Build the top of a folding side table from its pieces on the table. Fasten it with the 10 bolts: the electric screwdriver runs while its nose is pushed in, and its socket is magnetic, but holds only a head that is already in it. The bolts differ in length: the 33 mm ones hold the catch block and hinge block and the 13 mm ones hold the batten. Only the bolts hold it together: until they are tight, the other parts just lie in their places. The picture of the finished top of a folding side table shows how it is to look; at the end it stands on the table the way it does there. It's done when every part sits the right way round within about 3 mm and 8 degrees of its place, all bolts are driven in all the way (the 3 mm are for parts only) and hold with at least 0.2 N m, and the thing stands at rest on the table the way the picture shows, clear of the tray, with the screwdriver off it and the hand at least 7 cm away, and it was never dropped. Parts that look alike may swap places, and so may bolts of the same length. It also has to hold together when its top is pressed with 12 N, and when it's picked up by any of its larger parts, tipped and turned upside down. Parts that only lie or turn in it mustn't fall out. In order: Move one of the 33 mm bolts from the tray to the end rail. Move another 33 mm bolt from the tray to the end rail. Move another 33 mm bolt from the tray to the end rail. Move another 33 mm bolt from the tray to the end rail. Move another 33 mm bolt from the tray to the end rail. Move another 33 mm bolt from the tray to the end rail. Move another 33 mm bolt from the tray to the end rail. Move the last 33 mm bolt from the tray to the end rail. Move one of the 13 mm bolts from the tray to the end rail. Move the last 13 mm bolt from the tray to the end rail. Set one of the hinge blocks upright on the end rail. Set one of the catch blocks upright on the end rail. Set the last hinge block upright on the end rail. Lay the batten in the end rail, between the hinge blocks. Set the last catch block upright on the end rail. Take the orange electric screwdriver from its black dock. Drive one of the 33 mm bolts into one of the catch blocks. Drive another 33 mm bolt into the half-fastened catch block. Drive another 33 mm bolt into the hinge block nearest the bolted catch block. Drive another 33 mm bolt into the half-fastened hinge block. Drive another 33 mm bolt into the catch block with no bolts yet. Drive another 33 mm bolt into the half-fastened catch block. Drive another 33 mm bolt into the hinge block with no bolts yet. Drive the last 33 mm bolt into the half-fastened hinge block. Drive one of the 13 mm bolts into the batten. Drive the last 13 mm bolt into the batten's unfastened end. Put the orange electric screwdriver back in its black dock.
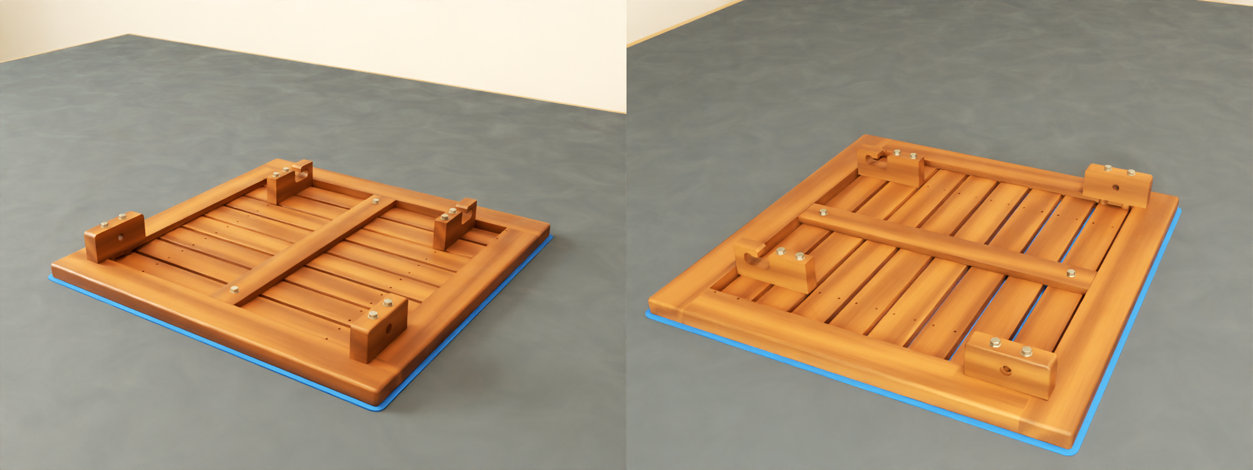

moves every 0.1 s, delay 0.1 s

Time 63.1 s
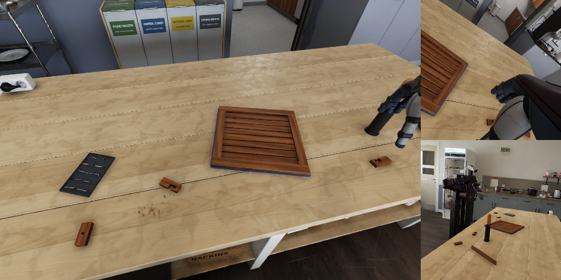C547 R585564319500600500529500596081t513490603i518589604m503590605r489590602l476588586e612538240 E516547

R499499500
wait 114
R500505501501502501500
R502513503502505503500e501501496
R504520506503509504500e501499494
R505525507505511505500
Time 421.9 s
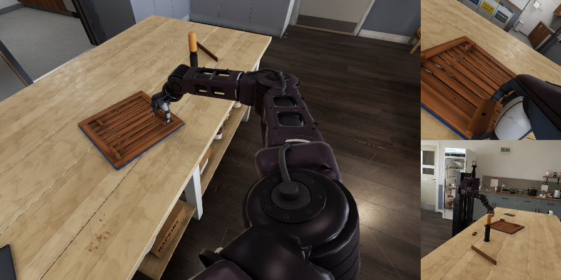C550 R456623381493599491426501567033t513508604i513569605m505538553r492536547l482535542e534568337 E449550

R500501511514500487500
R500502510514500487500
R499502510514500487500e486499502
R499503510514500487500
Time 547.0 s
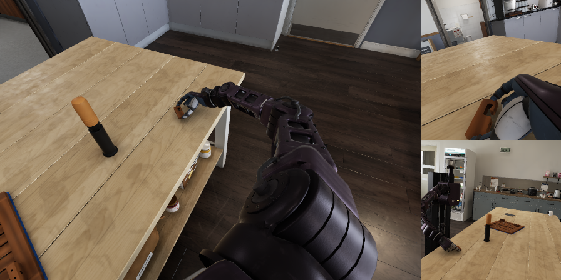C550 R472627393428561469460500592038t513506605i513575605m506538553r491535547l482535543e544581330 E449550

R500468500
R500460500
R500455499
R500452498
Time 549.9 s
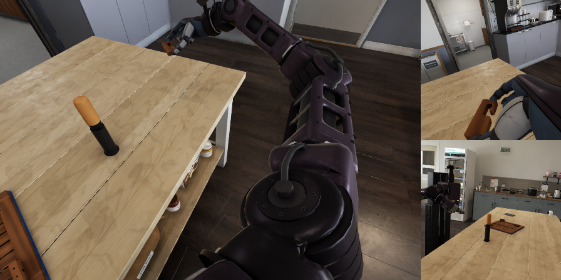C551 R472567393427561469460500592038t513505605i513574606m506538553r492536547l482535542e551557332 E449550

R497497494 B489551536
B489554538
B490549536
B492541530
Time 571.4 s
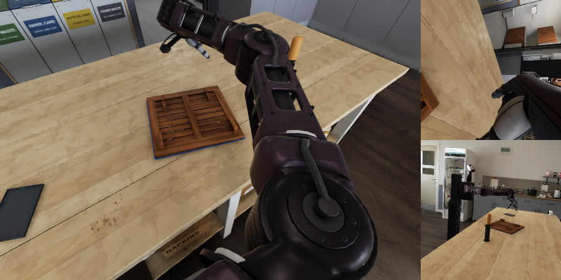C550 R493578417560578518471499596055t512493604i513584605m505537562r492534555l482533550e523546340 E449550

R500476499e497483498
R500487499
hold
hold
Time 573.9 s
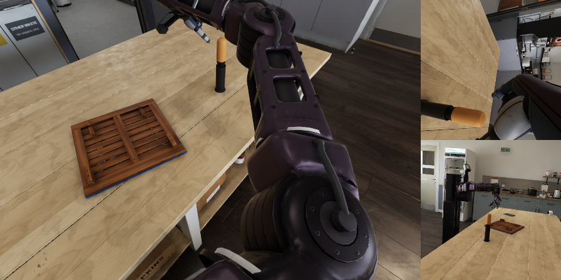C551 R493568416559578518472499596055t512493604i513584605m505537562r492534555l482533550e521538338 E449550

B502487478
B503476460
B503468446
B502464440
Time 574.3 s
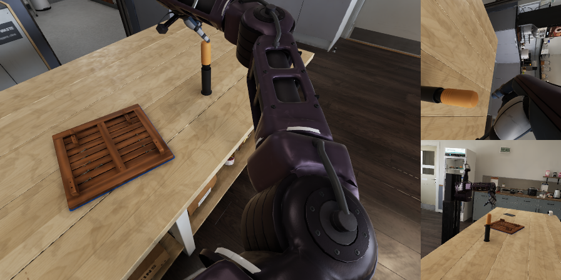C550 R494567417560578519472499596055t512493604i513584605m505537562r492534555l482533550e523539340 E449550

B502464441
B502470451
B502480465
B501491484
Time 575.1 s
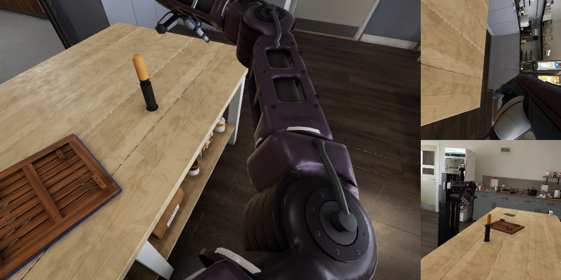C550 R493567416560578518471499596055t512493604i513584605m505537562r492534555l482533550e522538339 E449550

hold
hold
hold
hold
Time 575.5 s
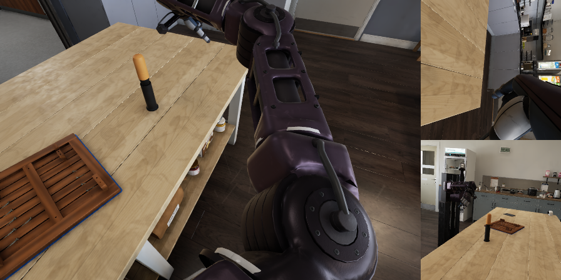C550 R493567417560578518472499596055t512493604i513584605m505537562r492534555l482533550e522538339 E449550

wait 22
R498495498501499499500
R493488498501497498500
R484487498503494497500e492489498
R475492497505491495500e490487498
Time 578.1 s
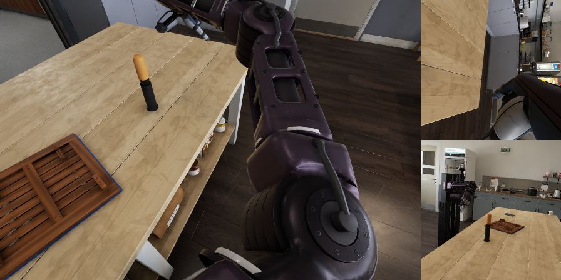C550 R492565416560577520470499595055t512493604i513584605m505537562r492534555l482533550e521538339 E449550

R469496496506488493500
R465499496506486493500
R463500497507485492500e485499498
R463499497507485492500
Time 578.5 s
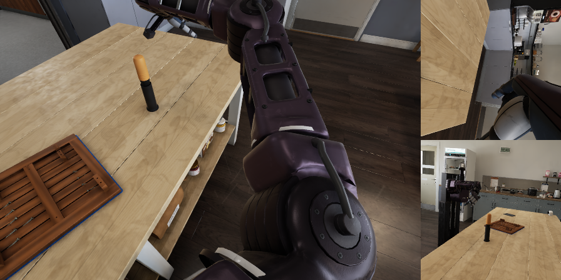C550 R480564416562569536454495589055t512493604i513584605m505537562r492534555l482533550e516535339 E449550

R463498497507486492500
R464499497507486493500
R467500495507485493500i500502499
R470501493507485492500
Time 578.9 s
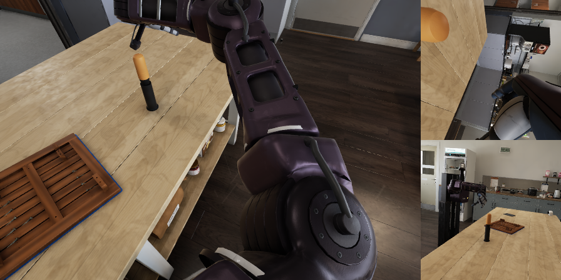C550 R464563417560557555436494576055t512493604i513584605m505537562r492534555l482533550e509534338 E449550

R474503489508485492500t500499500
R477504487508485492500
R481504485507486493500i500504499
R484505483507486492500e507498501
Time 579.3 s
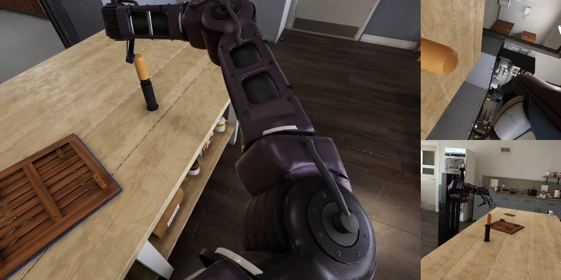C550 R451564413550542576418495557055t512492604i513583606m505537562r492534555l482533550e508536338 E449550

R488507480507485492500t500499500i500504499
R491508477507485492500
R493509475506486492500i500502500
R493509475506486492500
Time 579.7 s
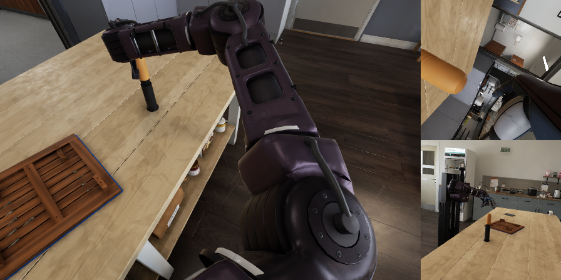C550 R445567406539530587408500540058t512491604i513587605m505537562r492534555l482533550e512536338 E449550

R493509475507486492500t500499500
R494509475507486493500
R494512476507486493500t501499500i500502499e513511502
R495516478506487493500
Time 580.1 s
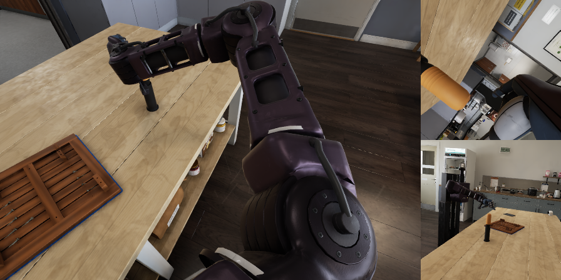C550 R442570396522517596403508521059t512490603i513586605m505537562r492534555l482533550e517538339 E449550

R496522483505490494500t500499500
R497528489503494496500
R498531494501497498500i500504499
R499531497
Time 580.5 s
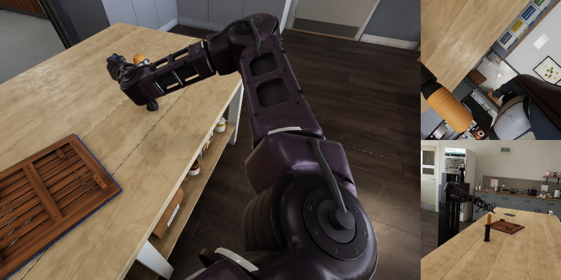C550 R439579389508509599401516507059t513489603i513585605m505537562r492534555l482533550e519543340 E449550

R500528498
R501522499
R501514499e496506500
R500506499
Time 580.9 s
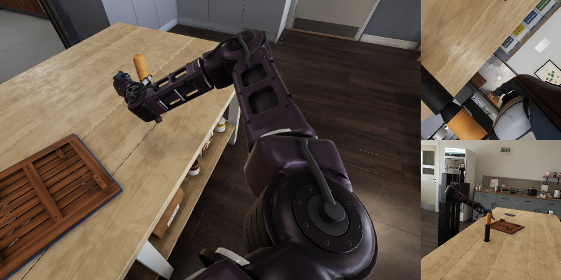C550 R439591389508509599401516506060t513489603i513588604m505537562r492534555l482533550e517549340 E449550

hold
hold
hold
hold
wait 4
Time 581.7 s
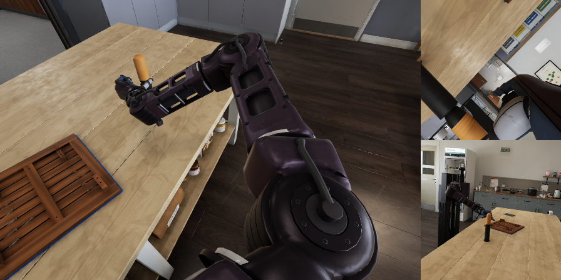C550 R439594389507509599401516506060t513489603i513588604m505537562r492534555l482533550e516550340 E449550

Rm500500502
Ri502501500m499501514r500499508l500499503
Ri504501500m498516532r499504528l501497517
Ri504501500m498544538r498531544l498516537
Rm499546526r496553536l493545535
Rm500535509r497546517l493551517
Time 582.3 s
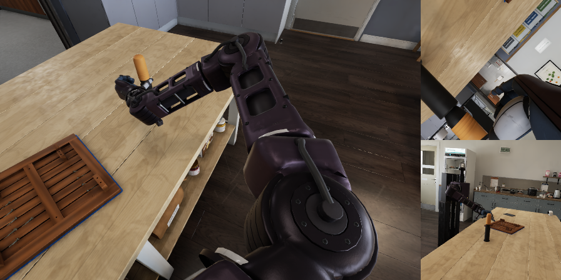C550 R439593389508509599401516506069t513489603i516589604m503553597r490539586l483532571e516550340 E449550

Rm500516500r502524501
Rr502511498l500515495
hold
hold
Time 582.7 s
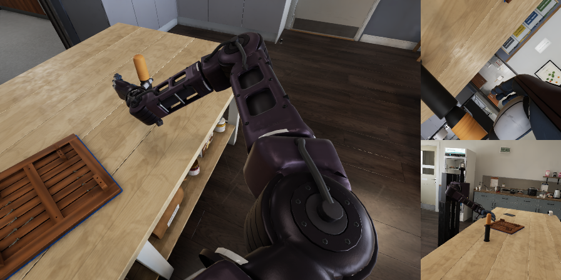C550 R439593389508509599401516506081t512489603i517589604m503589605r489586603l476582588e516550340 E449550

Rl500502499
hold
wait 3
R501500505501500500500
R502501515502500501500e504508500
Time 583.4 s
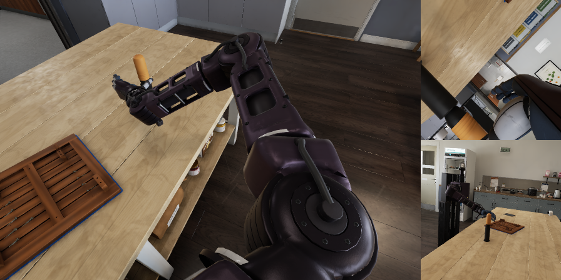C550 R439594389507509599401516506081t512489603i517589604m503589605r490590602l476586586e516550340 E449550

R503502524
R504502530502500500500
R504501530
R503501525
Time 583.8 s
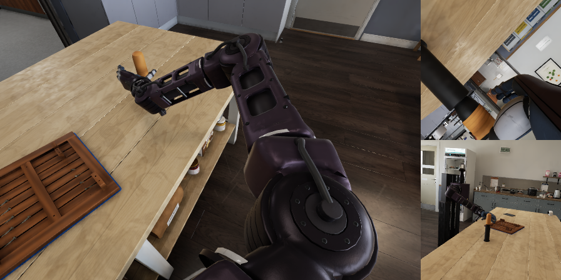C550 R441592400508506600401515507081t512489603i517589604m503589605r490590602l476586586e516550340 E449550

R503500522501500501500
R502499521
R502500518
R501499512
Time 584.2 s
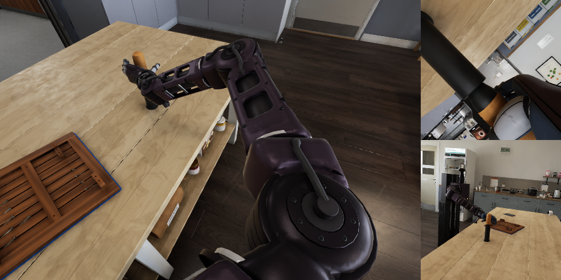C550 R442592410508505600401515507081t512489603i517589604m503589605r490590602l476586586e514553340 E449550

R501499508
R501499507
R501499505
hold
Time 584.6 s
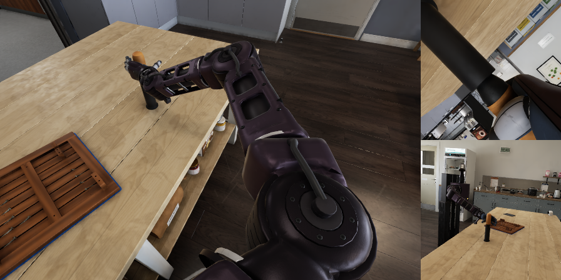C550 R442593415508505600401515507081t512489603i517589604m503589605r490590602l476586586e513554340 E449550

hold
hold
hold
R500499499
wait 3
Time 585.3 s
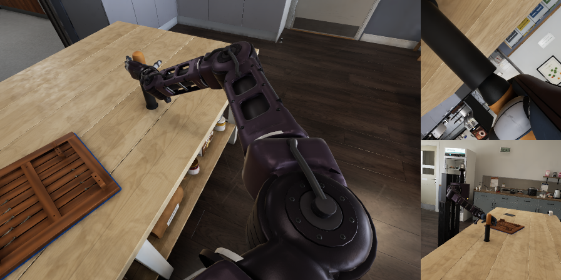C550 R442593415508505600401515507081t512489603i517589604m503589605r490590602l476586586e513554340 E449550

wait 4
Rt501502501i501495502m500499500
Rt506515503i501471501m501483500r500492501l500499501
Rt511538500i500447482m501454484r500463496l502482505
Rt512554489i499453455m501449461r501445474l504455497
Rt511549480i501479451m501467452r502454454l505447472
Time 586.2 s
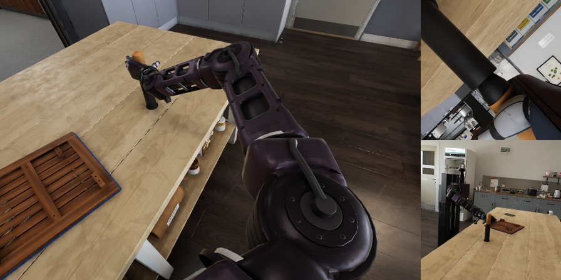C550 R442593415508505600401515507043t518505607i517556603m504566603r490575603l477581589e513554340 E449550

Rt506525485i501500471r502480457l503468457
Rt504514488i500503483m500498481r500497476
Rt500511492i500504480m500500481r500500481l499502476
Rt499510491i500504481m500501479r500501480l500502476
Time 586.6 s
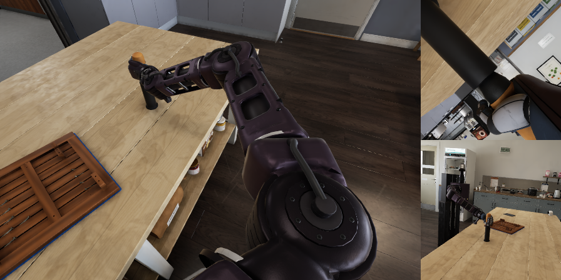C550 R442592415508505600401515507000t531546592i517533571m504534571r491530569l481531568e513554340 E449550

R499497498500500500500t498513489i500505479m500502478r501502478l499504473
R499493498t497513491i500507477m500503477r501503477l500504474
R499488498t497513491m501504476r500504476l500504473
R499485497t497513492i500506477m501505475r500505475l500506472
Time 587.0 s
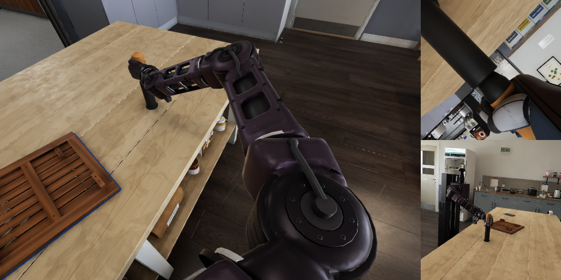C550 R442592415507505600401515506000t530548587i517532571m504533570r492529568l482529567e513554340 E449550

R500482498t498512492r500505474l500505473
R500478499t498512492i500506477m500505474r500506474l500507473
R500472499t498513492i500506476r500506473l500507472
R500466499t498514491m500505473r499508472
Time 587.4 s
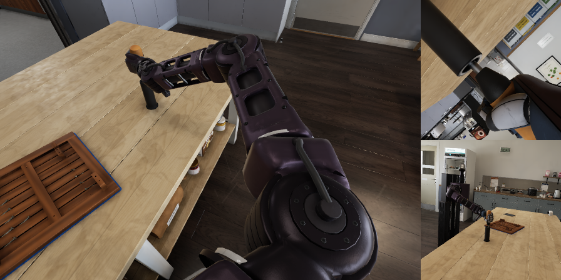C550 R442585415507505600401515506000t528549587i517531570m505532570r492528568l482528566e515550340 E449550

R500462499r500506472l500507471
R500460499t499515491i500506475m500506474r500507471
R501461499r499509473l499508471
R500463499i499506474r499509472l500507470
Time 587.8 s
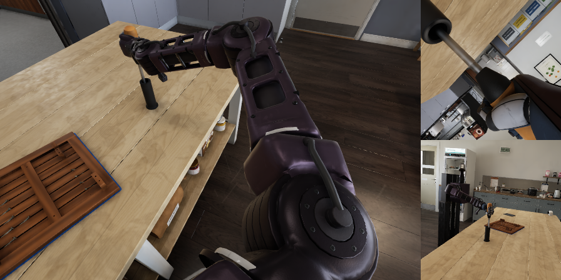C550 R442571415507505600401516506000t528549588i517531570m505531569r493525566l483527566e518542340 E449550

R500468499t499515491l498509470
R500475498l499507471
R500484498
R500492498i499506473
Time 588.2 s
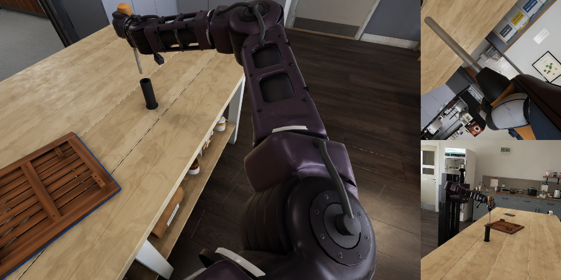C550 R442558415507505600401515507000t529549588i517531570m505531569r493524566l483526566e519536339 E449550

Ri499508474
hold
Rt498515491i499508473
hold
Ri499506474
R501498498499500500500
Rm499506474
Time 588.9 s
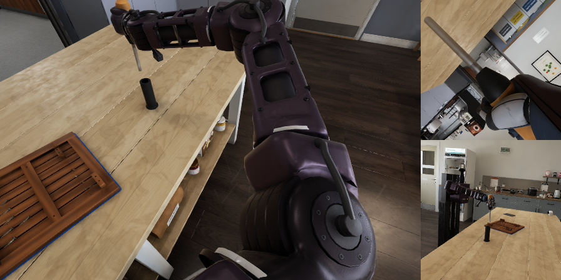C550 R442556415508505600401515507000t529549589i517531570m505531569r493524566l483526566e519536339 E449550

Rt499515490i499506473
Ri499506474
Ri499506473
Ri499506474
hold
Rr498510473
Rt499514491m500506474r498509472
Rr499510473l499507472
Rl499507471
Rl499507472
Rl499507471
Rr499510472l499507472
Rr499510473l499507471
Rl499508472
Rl499507471
Rl499508472
Rm501507474l499507471
Rt499513492l499508472
Rr499510472l499507471
Rl499507472
Rl499507471
Rm500507473l499508472
Rr498510473l499507471
Rl500508472
Rt499513493m499505474l499507471
Rm499507474r499510473l499507472
hold
Rm500505474
Rm500507474
hold
Rm500505474
Rm500507474
hold
Ri500506474m500505474
Rm500507474
hold
Rm500505474
Rm500507474r499510473
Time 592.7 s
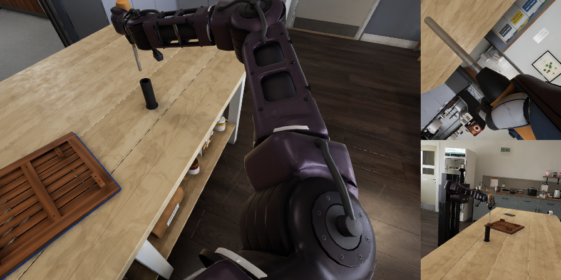C550 R442556415508505600401515507000t529548590i517530570m505530569r493524566l483526566e519535339 E449550

Ri499506474
Rm500505474
Rt498514491m500507474
Rl499507473
Rm500505474l498507472
Rm500507474l499507473
Rl498507472
Rm500505474l499507473
Rm500507474l498507472
Rl499507473
Ri498506474m500505474l499507472
Rt499513492m500507474l499507473
Rl499507472
Rm500505474l499507473
Rm500507474l498507472
Ri499506474l499507473
Rm500505474l499507472
Rt499513493m499507474l499507473
Rl498507472
Rm500505474l499507473
Rm500507474l499507472
Rl499507473
Rm500505474l499507472
Rm500507474l499507473
Rl498507472
Rm500505474l499507473
Rm500507474l499507472
Ri500506474l499507473
Rm500505474l499507472
Rt499514491m500507474l499507473
Rl498507472
Rm500505474l499507473
Rm500507474l498507472
Rl499507473
Ri499506474m500505474l499507472
Rm500507474l499507473
Rl499507472
Rt498513492m500505474l499507473
Rm500507474l498507472
Rl499507473
Rm500505474l499507472
Rm500507474l499507473
Rl499507472
Rm500505474l499507473
Rt498513493m500507474l498507472
Rl499507473
Ri498506474m500505474l499507472
Rm500507474l499507473
Rl499507472
Rm499505474l499507473
Rt499514492m499507474l498507472
Ri499506474l499507473
Rm500505474l499507472
Rm500507474l499507473
Rl499507472
Rm500505474l499507473
Rt499514491m500507474l499507472
Rl499507473
Rm500505474l499507472
Ri500506474m500507474l499507473
Rl498507472
Rm500505474l499507473
Rm500507474l499507472
Rl499507473
Rm500505474l499507472
Rm500507474l499507473
Rl498507472
Rm500505474l499507473
Ri499506474m500507474l499507472
Rl499507473
Rm500505474l499507472
Rm500507474l499507473
Rl499507472
Rm500505474l499507473
Rm500507474l498507472
Rl499507473
Rm500505474l499507472
Rm500507474l499507473
Rl499507472
Rm500505474l499507473
Rm500507474l498507472
Rl499507473 B500501500
Rm500505474l499507472 B498508500
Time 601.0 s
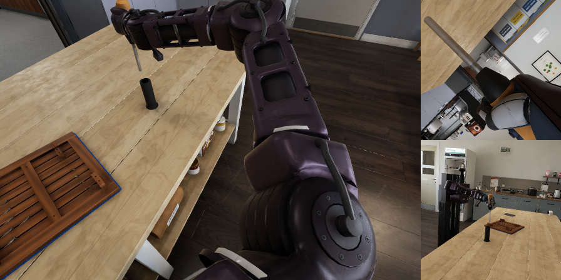C550 R442556415508505600401515507000t529549589i517530569m505530569r493524566l483525566e519535339 E449550

Rm500507474l499507473 B495520500
Rl499507472 B491534500
Rm500505474l499507473 B488546500
Rm500507474l499507472 B486554500
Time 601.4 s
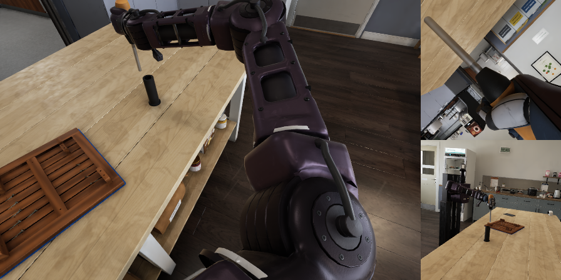C551 R442556414508506600401515507000t529549589i517530569m505530569r493524566l483525566e519535337 E449550

Rl499507473 B485557500
Ri498506474m500505474l498507472 B485555500
Rm500507474l499507473 B487549500
Rl499507472 B489540500
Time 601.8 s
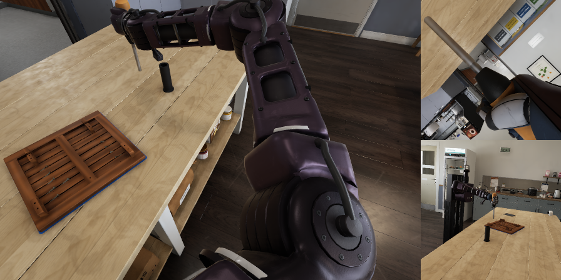C550 R442556414508505600401515507000t529549589i516530569m505530569r493524565l483525566e519535339 E449550

R501500501t499513493m500505474l499507473 B493527500
Rm500507474l499507472 B497513500
Ri499506474l499507473
Rm500505474l499507472
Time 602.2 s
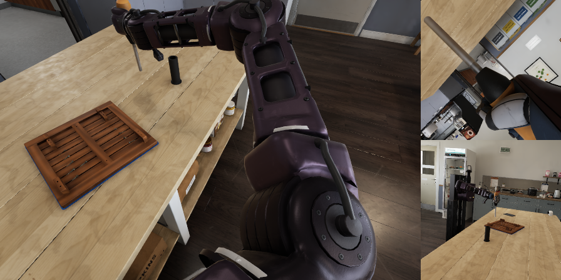C550 R442556415508505600401515507000t529548590i516530570m505530569r493524565l483525566e520536340 E449550

Rt499514492m500507474l499507473
Rl499507472
Rm500505474l499507473
Rm500507474l499507472
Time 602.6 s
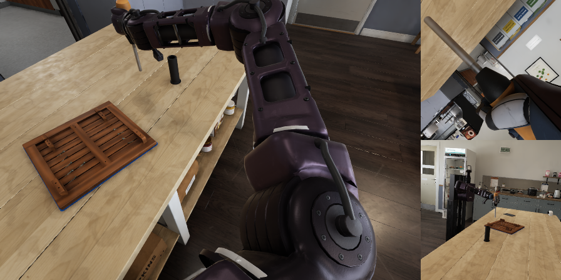C550 R442556415508505600401515507000t529548590i516530570m505530569r493524565l483525566e519535338 E449550

Rt499514491l499507473
Rm500505474r500510473l498507472
Ri500506474m500507474l499507473
Rl499507472
Rm500505474r499510473l499507473
R502500498498501502500m500507474l498507472
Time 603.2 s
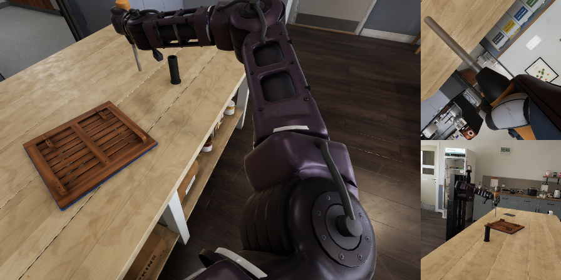C550 R442556415508505600401515507000t530549589i517530569m505530569r493524565l483525566e519535339 E449550

R504502498495503504500l499507473
R505506496492506506500t498514492m500505474l499507472
R505510493490507507500m500507472l499507473
R502515485488508508500i499506474l499507472
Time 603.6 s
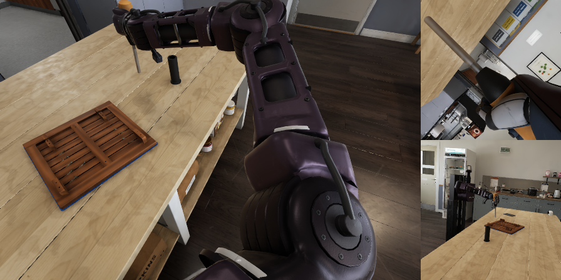C550 R443558414512512599401510511000t530549589i517530569m505530569r493524565l483525566e519536339 E449550

R499520477486509508500m500507474l499507473
R496524471486509507500m500507472r498510473l499507472
R495525469486508507500m500508474l499507473
R495526469485508508500m500507472l498507472
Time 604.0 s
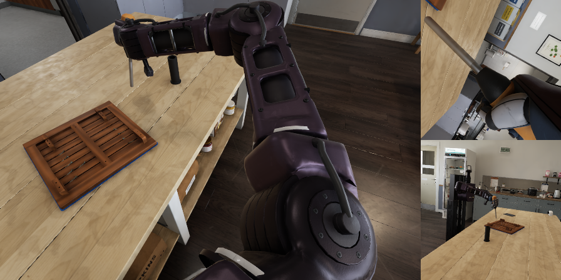C550 R444568406521532592402502522000t529548589i517530569m505530569r493523565l483525566e519537339 E449550

R496527468485509508500m500508474l499507473e493504500
R495526468485509507500m500507472l499507472
R493525468484508506500m500508474r499511473l499508473
R493524468484507506500m500507472l499507472
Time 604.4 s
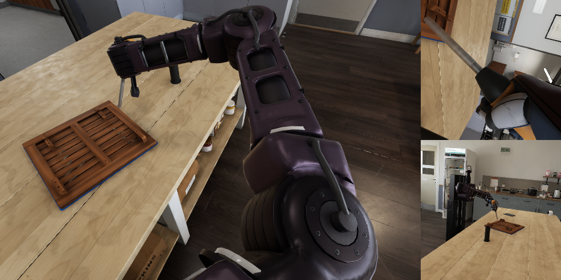C550 R442580393527553581406497534000t529548589i517530569m505529569r493523565l483525565e516539339 E449550

R493524467484507506500m500508474l499508473
R493524467483507505500m500508472l499507472
R492523467483506505500t498514491m500508474l499508473e489504500
R491523468483506505500m500508472l499507472
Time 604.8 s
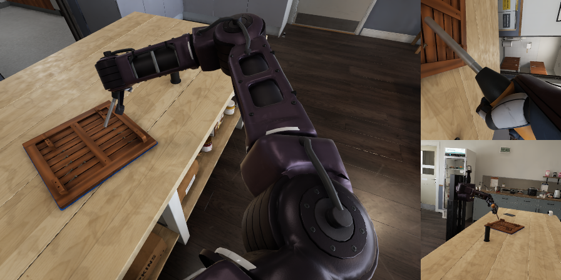C550 R439592379529572563410498544000t529548589i517530569m505529569r493522564l483525565e512542339 E449550

R491524467483506504500m500508474l499508473
R492525468483506504500m500508472l499508472
R492523470484505504500m500508474l499508473
R493523473485504504500m500508472l499508472
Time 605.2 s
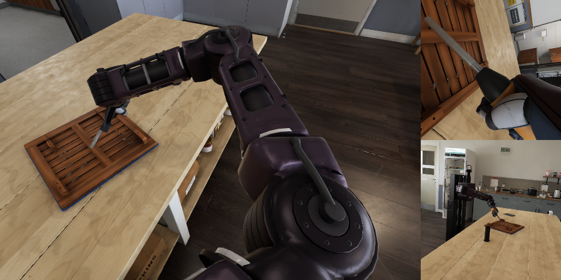C550 R435605365529587540415504552000t529549589i517530569m505529569r493522564l483525565e508547339 E449550

R494523478487504504500m500508474l499508473
R496523483489503503500m500508472l498507472e496510499
R497523487490502502500m500508474l499508473
R499520491493501501500t498513492m500508472l499508472
